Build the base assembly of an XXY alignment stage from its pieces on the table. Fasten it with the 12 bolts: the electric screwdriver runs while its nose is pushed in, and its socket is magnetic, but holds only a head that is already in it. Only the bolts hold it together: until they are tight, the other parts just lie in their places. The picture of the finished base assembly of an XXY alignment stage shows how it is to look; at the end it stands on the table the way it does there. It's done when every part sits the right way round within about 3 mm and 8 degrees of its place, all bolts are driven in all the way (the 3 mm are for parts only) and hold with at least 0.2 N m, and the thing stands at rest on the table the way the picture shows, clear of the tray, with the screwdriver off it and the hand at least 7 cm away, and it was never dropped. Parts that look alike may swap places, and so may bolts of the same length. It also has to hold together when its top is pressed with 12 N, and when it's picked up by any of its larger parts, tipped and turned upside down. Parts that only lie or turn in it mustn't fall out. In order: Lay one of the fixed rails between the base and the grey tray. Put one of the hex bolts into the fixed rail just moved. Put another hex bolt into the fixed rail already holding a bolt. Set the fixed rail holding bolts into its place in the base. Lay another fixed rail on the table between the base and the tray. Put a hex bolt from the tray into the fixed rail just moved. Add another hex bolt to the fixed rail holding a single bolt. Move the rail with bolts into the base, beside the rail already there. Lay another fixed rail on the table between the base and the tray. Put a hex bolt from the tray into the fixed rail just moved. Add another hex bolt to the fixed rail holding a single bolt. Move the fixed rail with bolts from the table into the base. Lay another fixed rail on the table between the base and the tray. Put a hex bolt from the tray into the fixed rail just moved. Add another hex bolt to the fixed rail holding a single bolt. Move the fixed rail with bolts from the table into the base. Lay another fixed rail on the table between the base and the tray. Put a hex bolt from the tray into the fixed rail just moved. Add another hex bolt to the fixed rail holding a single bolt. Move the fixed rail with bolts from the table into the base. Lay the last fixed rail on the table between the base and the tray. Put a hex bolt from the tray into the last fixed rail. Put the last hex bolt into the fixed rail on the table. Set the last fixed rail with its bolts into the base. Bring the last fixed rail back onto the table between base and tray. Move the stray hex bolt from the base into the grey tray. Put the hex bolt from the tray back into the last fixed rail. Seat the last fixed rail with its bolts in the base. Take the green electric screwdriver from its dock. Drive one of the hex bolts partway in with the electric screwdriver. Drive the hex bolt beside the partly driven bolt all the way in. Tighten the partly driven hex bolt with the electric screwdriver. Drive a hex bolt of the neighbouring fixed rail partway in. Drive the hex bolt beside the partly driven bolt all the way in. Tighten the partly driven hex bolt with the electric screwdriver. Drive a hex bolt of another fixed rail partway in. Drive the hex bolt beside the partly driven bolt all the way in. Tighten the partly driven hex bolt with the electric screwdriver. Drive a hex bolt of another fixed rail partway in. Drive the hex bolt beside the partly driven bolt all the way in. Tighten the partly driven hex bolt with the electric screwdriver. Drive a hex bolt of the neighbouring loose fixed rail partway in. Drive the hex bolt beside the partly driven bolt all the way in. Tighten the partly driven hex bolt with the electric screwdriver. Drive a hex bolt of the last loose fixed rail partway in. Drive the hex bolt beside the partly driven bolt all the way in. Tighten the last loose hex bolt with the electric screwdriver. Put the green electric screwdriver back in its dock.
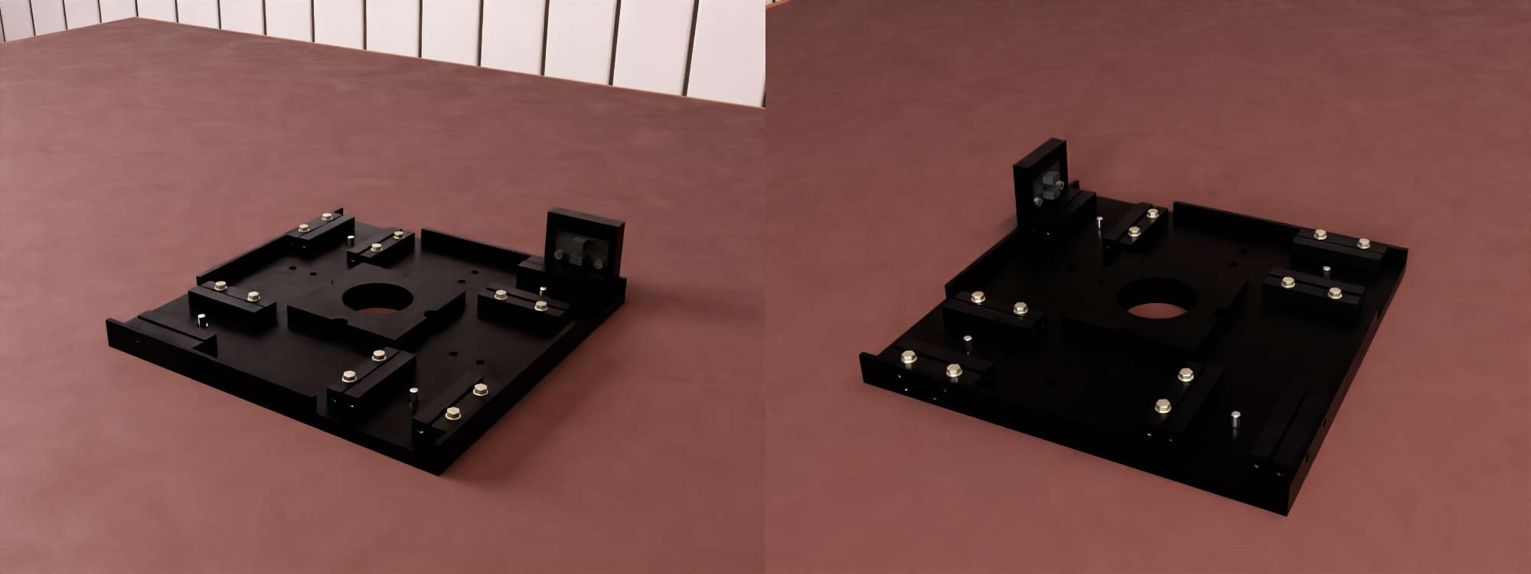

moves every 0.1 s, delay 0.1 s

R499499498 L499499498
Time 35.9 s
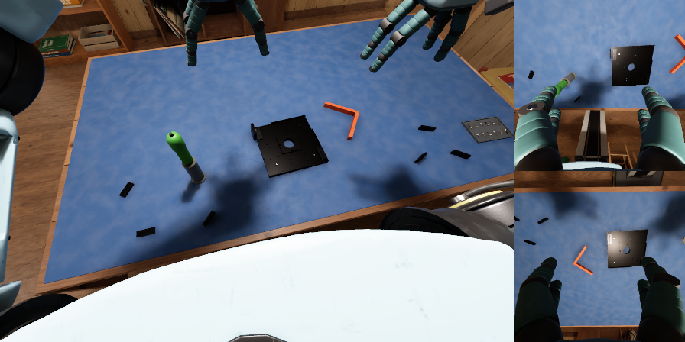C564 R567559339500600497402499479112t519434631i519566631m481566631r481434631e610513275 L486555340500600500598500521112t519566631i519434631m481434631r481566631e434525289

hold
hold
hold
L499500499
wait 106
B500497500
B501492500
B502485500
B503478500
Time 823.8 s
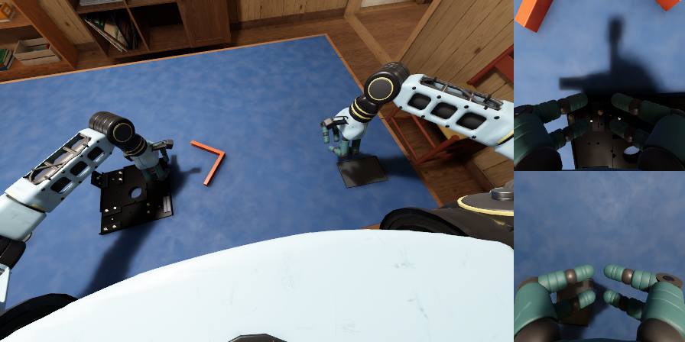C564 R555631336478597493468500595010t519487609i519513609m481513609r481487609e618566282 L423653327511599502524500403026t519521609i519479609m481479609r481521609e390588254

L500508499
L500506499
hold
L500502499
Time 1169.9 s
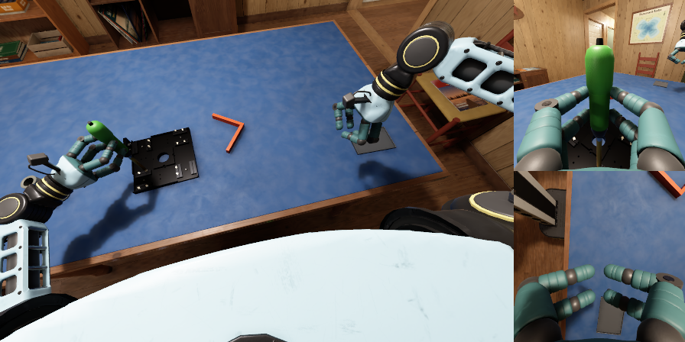C564 R555606328473596491468500595009t519487609i519513609m481513609r481487609e621551274 L407607319562500579579501438022t519519630i519481630m481481631r481519631e407606207

L501506499
L501507499
L500507499
L500508499
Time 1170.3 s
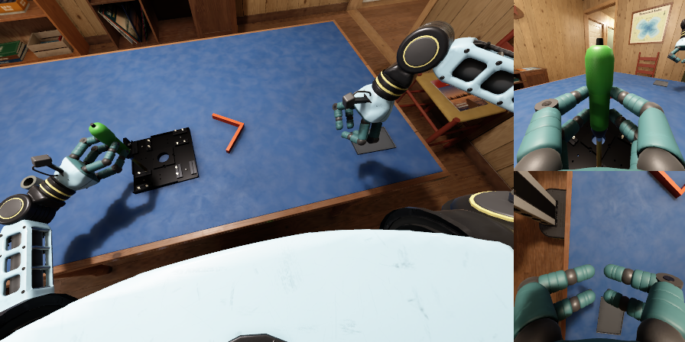C564 R555606328473596491468500595009t519487609i519513609m481513609r481487609e621551274 L407609319562500579579501438022t519519630i519481630m481481631r481519631e408607208

L500509499
L500509499
hold
L500505500
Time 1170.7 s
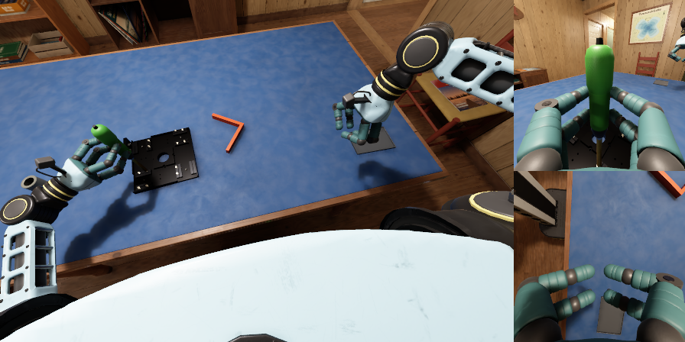C564 R555607328473596491468499595009t519487609i519513609m481513609r481487609e620551275 L406611319562499579579501438022t519519630i519481630m481481631r481519631e408607209

hold
L500505500
L500505499
hold
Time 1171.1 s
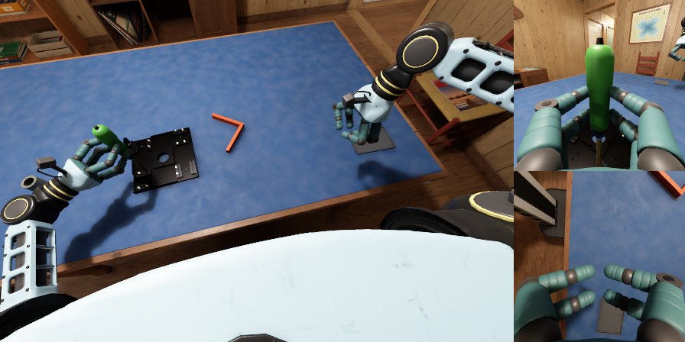C564 R555607328473596491468500595009t519487609i519513609m481513609r481487609e620551275 L406611319562500579579501438022t519519630i519481630m481481631r481519631e408607209

L500505499
hold
Li500541472r500459475
L500506499
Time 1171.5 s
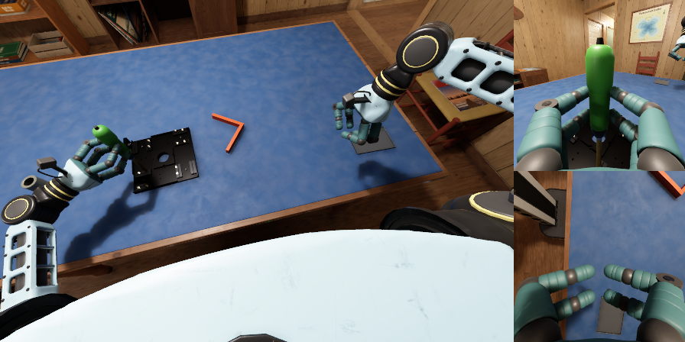C564 R555607328473596491468499595009t519487609i519513609m481513609r481487609e620551275 L406611319562500579579502438022t519519630i519481630m481481631r481519631e408608209

hold
hold
hold
hold
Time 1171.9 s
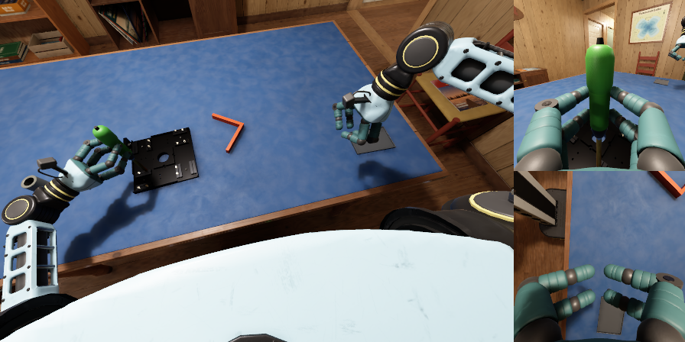C564 R555607328473596491468499595009t519487609i519513609m481513609r481487609e620551275 L406611319562499579579502438022t519519630i519481630m481481631r481519631e408608209

hold
L500506500
hold
hold
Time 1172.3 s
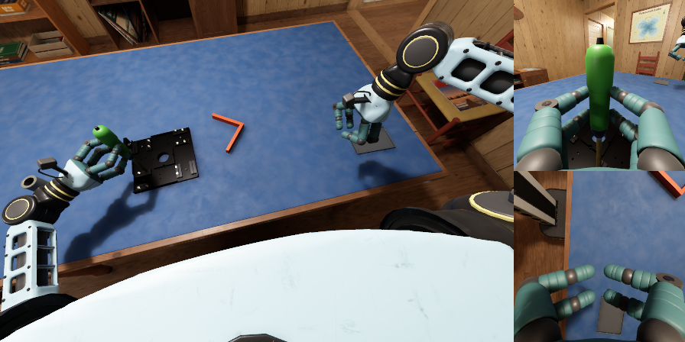C564 R555607328473596491468499595009t519487609i519513609m481513609r481487609e620551275 L406612319562499579579502438022t519519630i519481630m481481631r481519631e408608209

hold
hold
L499506499
hold
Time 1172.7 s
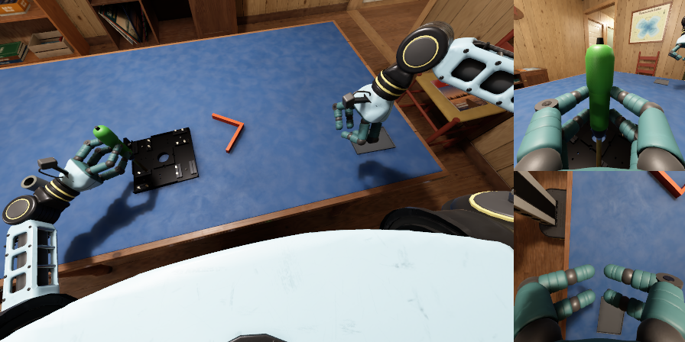C564 R555607328473596491468499595009t519487609i519513609m481513609r481487609e620551275 L406612319562500579579502438022t519519630i519481630m481481631r481519631e408608209

hold
hold
hold
L500506500
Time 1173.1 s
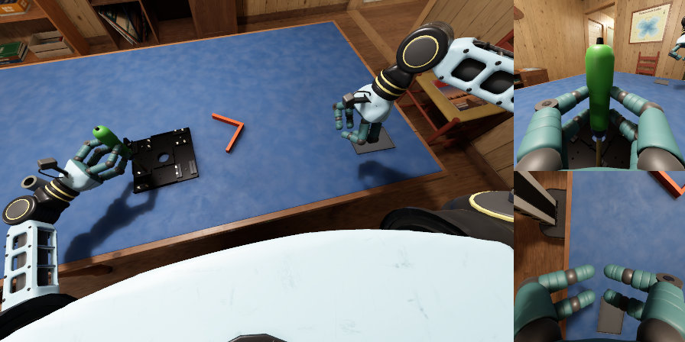C564 R555607328473596491468499595009t519487609i519513609m481513609r481487609e620551275 L406612319562499579579502438022t519519630i519481630m481481631r481519631e408608209

hold
hold
L500506499
hold
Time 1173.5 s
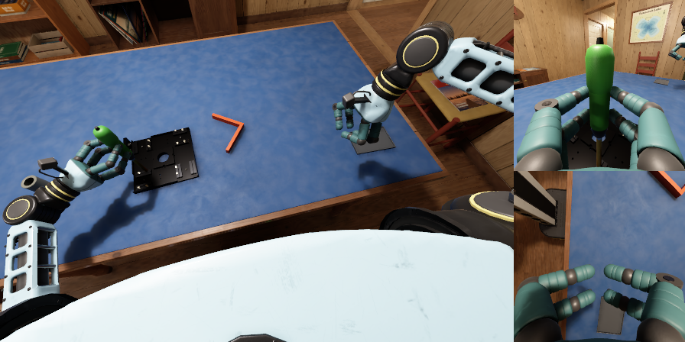C564 R555607328473596491468499595009t519487609i519513609m481513609r481487609e620551275 L406612319562499579579502438022t519519630i519481630m481481631r481519631e408608209

hold
hold
hold
L500506500
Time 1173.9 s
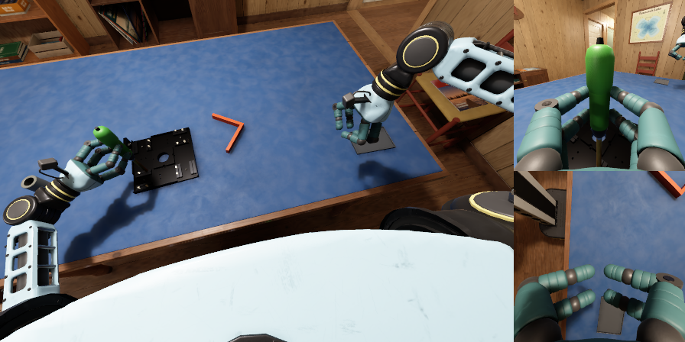C564 R555607328473596491468499595009t519487609i519513609m481513609r481487609e620551275 L406612319562499579579502438022t519519630i519481630m481481631r481519631e408608209

hold
hold
L500506499
hold
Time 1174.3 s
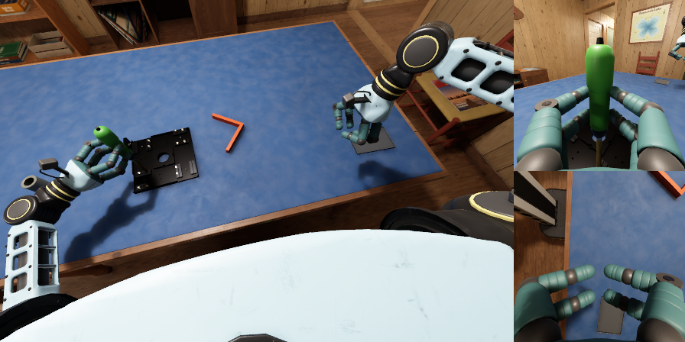C564 R555607328473596491468499595009t519487609i519513609m481513609r481487609e620551275 L406612319562499579579502438022t519519630i519481630m481481631r481519631e408608209

hold
hold
hold
L500506500
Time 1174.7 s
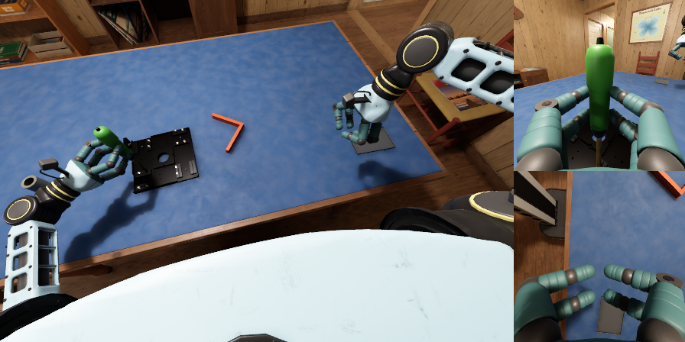C564 R555607328473596491468499595009t519487609i519513609m481513609r481487609e620551275 L406612319562499579579502438022t519519630i519481630m481481631r481519631e408608209

hold
hold
L500506499t499475489
hold
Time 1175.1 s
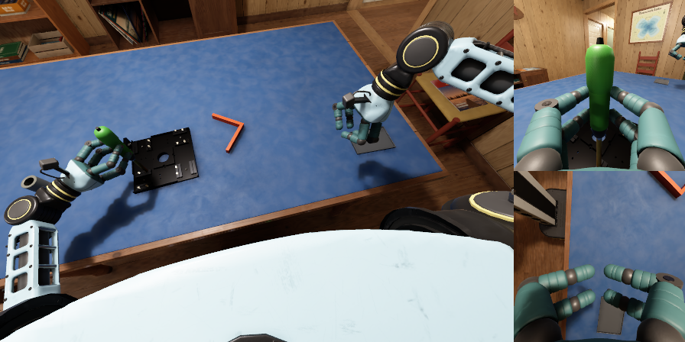C564 R555607328473596491468499595009t519487609i519513609m481513609r481487609e620551275 L406613319562499579579502438022t519519630i519481630m481481631r481519631e408608209

hold
hold
hold
hold
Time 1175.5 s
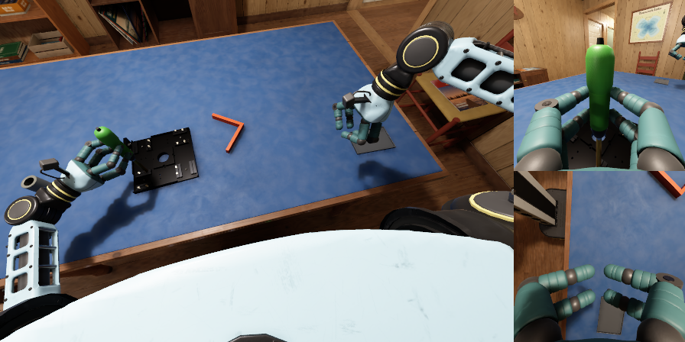C564 R555607328473596491468499595009t519487609i519513609m481513609r481487609e620551275 L406613319562499579579502438022t518519630i519481630m481481631r481519631e409608209

hold
Lt500472487i500538474m500540473r500457472
Li500533479m500535478r500454470e541522525
Lt500468485i500531481m500533480
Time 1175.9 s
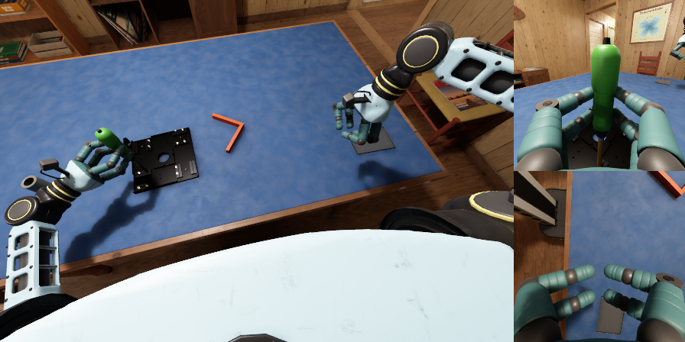C564 R555606328473596491468499595009t519487609i519513609m481513609r481487609e620551275 L406613319561499579579502439022t518524632i519486627m481486628r481523633e411609210

Lr500453469
hold
Li500534479m500536478
Lt500469485
